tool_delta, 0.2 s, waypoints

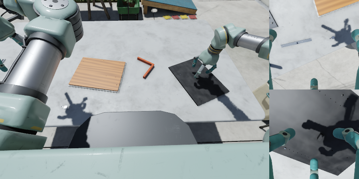R 392 552 467, 0 100 0, 39 0 -92, 80, tips 0 -48 147, 41 24 146, -41 24 146. L -452 335 368, 0 100 0, 100 0 3, 142, tips 0 82 147, 71 -41 147, -71 -41 147. Base. Head -2 59. Camera 1374, 0 86 52, 100 0 0

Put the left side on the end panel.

R500505509500499501475t500514489i487492488m513492488 L500500500500500500500
